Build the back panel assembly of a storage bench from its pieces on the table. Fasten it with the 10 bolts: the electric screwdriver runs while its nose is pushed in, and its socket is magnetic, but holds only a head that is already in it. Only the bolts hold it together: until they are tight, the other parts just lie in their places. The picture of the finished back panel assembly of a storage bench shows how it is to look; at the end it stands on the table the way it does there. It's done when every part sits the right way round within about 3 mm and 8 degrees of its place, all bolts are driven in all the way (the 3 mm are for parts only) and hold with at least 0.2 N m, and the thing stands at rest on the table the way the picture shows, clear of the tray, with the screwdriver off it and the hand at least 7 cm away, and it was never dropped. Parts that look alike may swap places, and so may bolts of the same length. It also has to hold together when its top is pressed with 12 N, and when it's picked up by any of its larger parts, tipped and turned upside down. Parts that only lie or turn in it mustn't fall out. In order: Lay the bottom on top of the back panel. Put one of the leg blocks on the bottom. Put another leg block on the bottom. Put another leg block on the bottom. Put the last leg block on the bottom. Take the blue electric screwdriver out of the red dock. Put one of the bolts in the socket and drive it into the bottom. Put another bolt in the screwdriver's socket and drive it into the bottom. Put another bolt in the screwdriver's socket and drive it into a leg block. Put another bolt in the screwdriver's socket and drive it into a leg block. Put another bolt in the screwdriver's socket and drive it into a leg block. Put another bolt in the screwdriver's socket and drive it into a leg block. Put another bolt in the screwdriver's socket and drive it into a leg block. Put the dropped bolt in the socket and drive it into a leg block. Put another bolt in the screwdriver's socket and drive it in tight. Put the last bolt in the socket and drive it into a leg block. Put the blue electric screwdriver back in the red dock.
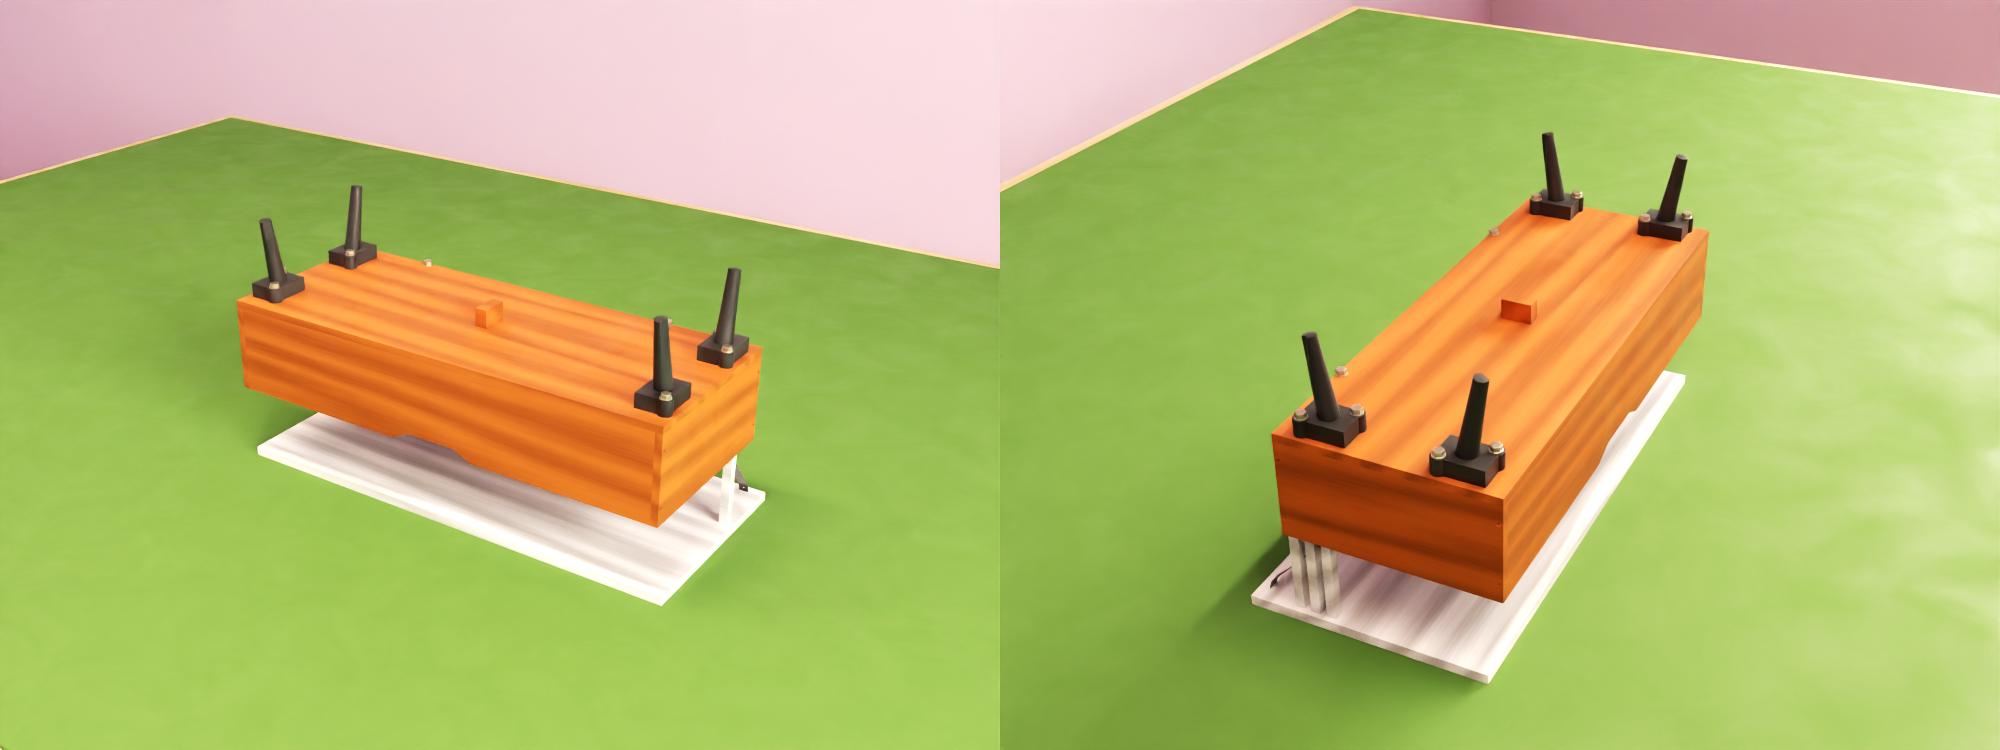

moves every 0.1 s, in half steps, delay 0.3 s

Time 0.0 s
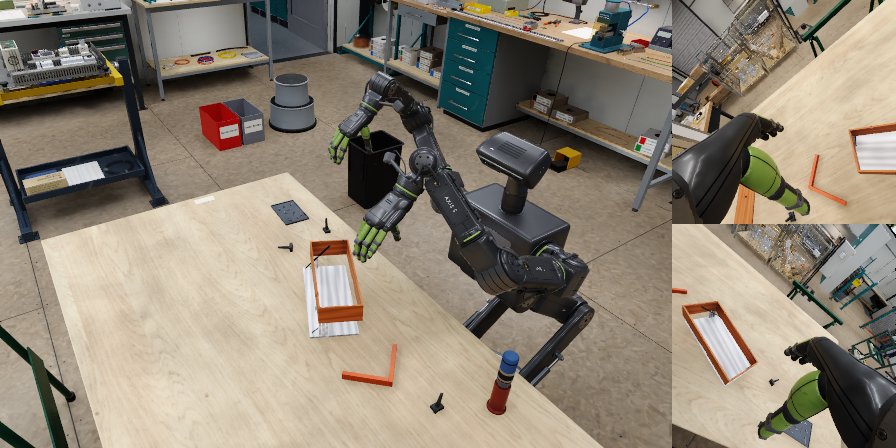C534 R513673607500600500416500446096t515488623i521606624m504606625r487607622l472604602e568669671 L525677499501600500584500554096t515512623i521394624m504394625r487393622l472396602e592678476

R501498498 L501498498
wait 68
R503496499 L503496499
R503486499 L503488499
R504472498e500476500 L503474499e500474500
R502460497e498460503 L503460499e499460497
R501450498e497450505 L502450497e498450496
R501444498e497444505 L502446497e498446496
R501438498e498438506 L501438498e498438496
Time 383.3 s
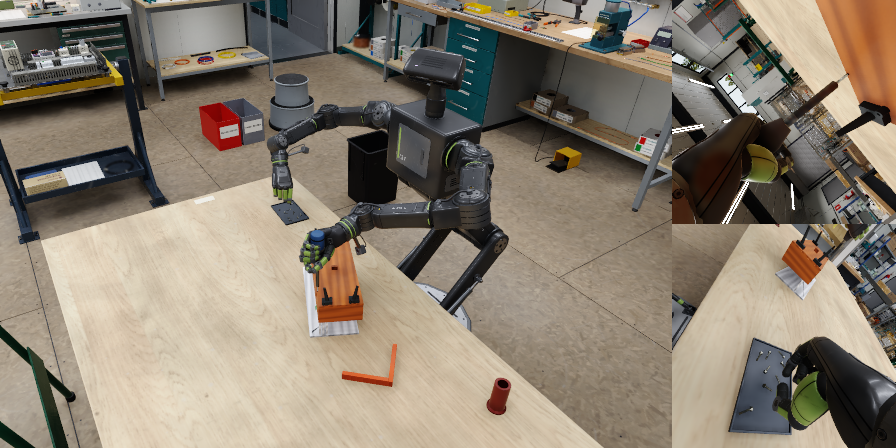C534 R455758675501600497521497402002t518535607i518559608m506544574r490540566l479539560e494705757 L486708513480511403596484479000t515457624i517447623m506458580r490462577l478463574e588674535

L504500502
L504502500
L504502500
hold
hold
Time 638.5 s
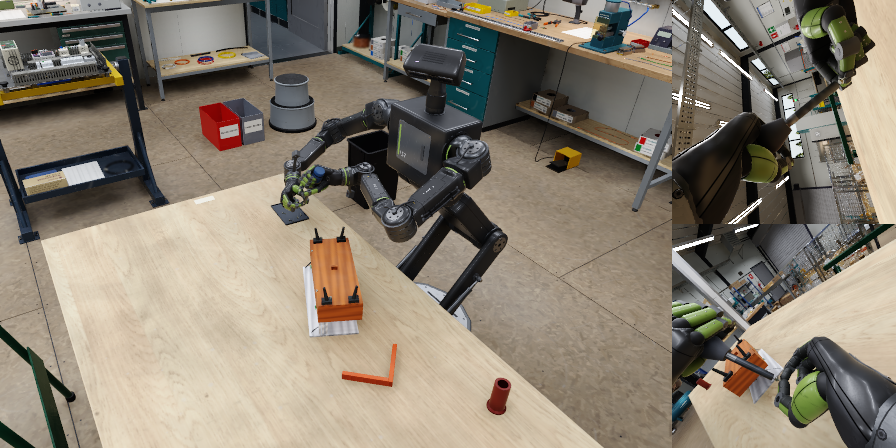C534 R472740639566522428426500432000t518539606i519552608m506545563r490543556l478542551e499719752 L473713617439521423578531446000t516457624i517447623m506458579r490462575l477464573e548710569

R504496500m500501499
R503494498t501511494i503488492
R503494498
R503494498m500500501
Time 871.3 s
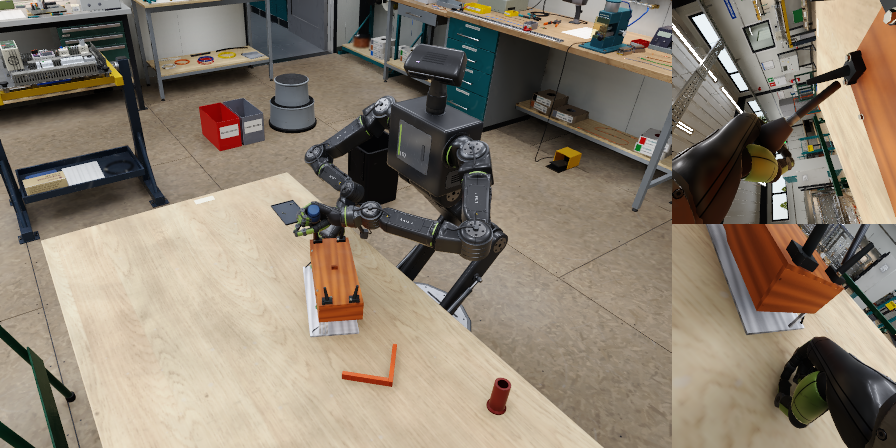C534 R498770613497600498432497426000t517539606i519553607m506544572r490540564l479539558e484726703 L473715564420536453557524421000t516457624i517447623m506458578r490462574l477464572e594699537

Ri500496498m500500497r500500497l500500498
Rm500500497l500500498
Rm500500497r500501497l500501498
Rm500500497l500501498
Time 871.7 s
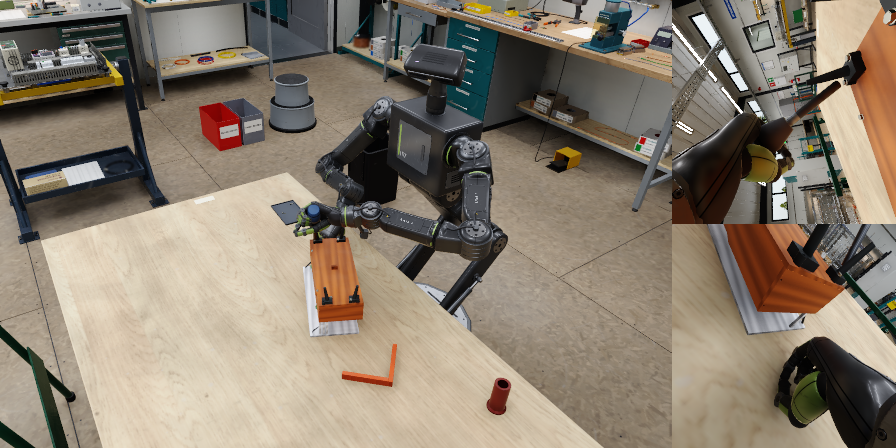C534 R499770613498600498432497426000t518540606i520552607m506544568r490540561l479540555e494737705 L473715564420536453557524421000t516457624i517447623m506458578r490462574l477464572e594699537

Rm500500497r500501498l500501498
Rm500501498
Rm500501498r499501499l500501499
Rl500501499
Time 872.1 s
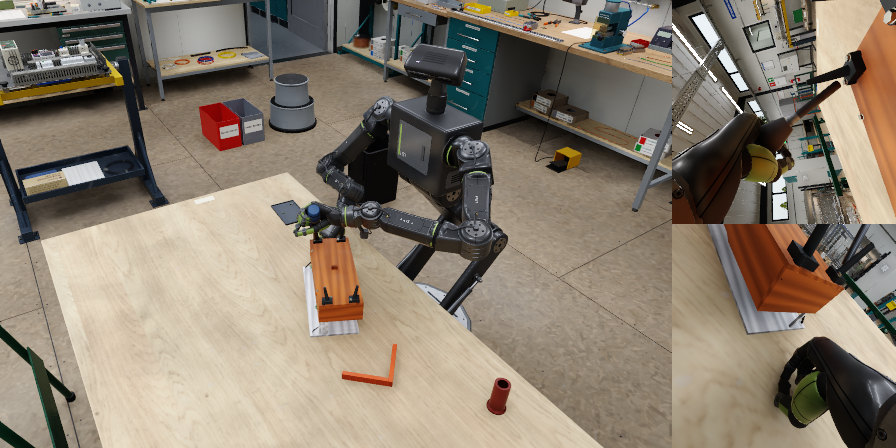C534 R499770613498600498433497426000t518539606i519552607m507544564r490541558l479541552e495737705 L473715564420536453557524421000t516457624i517447623m506458578r490462574l477464572e594699537

Rr499501499
Rr500501499
Rr500502499
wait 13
R499498503t500504499
R499484503 L501488502
R496466505500502500500 L501476502t501486495
R484456524500508500500 L505464501500498500500
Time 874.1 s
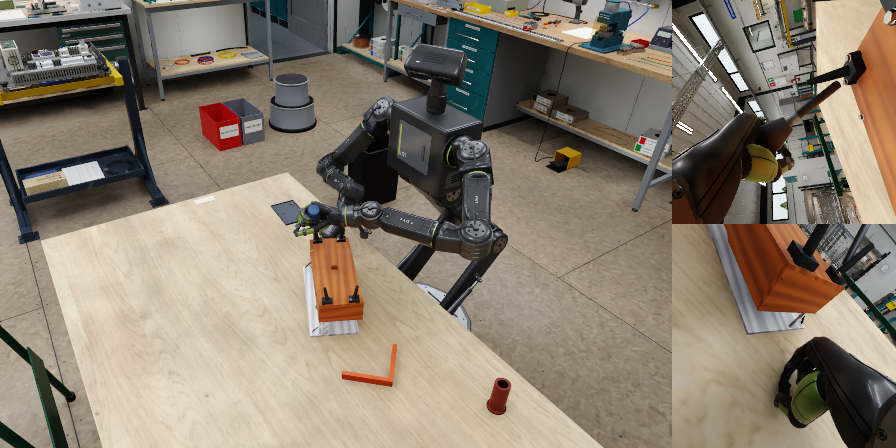C534 R499770613498600498433497426000t518539606i519552607m507545562r490543556l478542551e495737705 L473715564420536453557524421000t516457624i517447623m506458578r490462574l477464572e594699537

R469456545500516500500t500503498 L509458499497498499500
R457466561500522500500i501495497 L519458493495494499500t502486494
R452476567500526500500 L530460484491490496500
R450482568500528500500e490480553 L536462478490488495500
